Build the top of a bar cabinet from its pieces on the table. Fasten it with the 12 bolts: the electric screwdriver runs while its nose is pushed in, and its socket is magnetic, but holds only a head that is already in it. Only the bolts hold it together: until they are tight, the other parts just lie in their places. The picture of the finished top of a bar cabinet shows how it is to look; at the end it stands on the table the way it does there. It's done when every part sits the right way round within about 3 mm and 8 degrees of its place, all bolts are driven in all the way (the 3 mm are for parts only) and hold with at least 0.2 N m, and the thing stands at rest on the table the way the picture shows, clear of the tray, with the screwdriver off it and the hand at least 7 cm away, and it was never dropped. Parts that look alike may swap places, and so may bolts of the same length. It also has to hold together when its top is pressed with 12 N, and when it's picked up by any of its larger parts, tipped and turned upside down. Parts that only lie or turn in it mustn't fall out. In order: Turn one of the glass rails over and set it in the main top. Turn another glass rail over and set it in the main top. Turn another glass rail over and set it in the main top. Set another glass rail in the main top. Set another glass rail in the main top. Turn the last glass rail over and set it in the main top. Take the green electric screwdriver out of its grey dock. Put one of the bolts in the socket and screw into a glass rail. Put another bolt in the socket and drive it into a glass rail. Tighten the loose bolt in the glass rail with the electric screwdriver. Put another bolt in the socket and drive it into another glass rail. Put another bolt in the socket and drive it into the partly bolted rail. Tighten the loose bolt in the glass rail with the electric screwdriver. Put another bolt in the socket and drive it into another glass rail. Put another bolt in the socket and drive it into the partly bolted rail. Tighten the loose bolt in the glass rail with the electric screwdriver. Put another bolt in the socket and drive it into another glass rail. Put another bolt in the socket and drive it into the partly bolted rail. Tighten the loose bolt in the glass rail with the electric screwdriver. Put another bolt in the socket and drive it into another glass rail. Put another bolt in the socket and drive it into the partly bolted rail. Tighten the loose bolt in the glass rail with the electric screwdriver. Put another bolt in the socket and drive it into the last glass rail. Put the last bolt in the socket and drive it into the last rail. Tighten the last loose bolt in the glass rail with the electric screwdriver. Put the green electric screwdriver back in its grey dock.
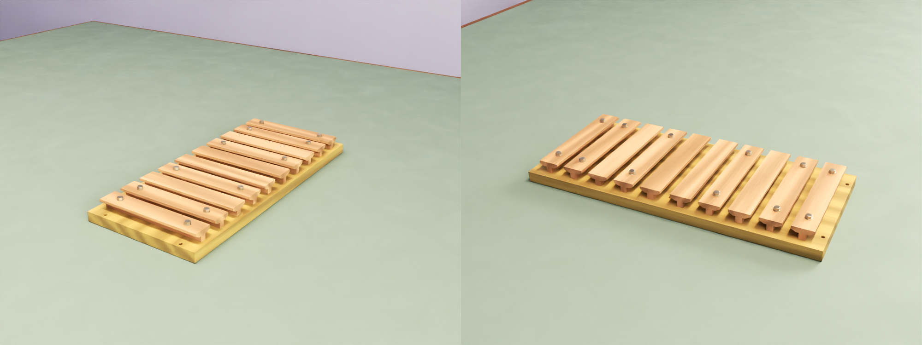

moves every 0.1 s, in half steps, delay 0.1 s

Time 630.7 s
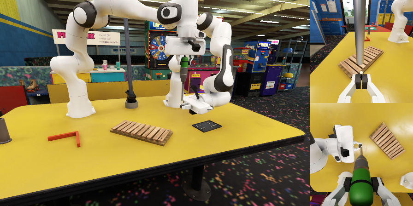C517 R537512444500600501405500469036e421453474 L537566444405511470470500595002e591457519

R499526504
R499522502
R500512500 L500498500
R500504500
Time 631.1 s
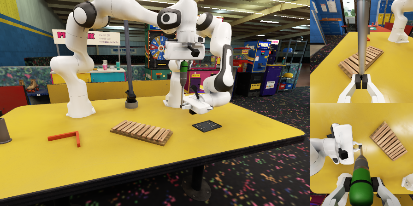C517 R537517445500600501405500469036e421454474 L537566444405511470470500595002e591457519

hold
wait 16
R498502499
R498504499
R498508499
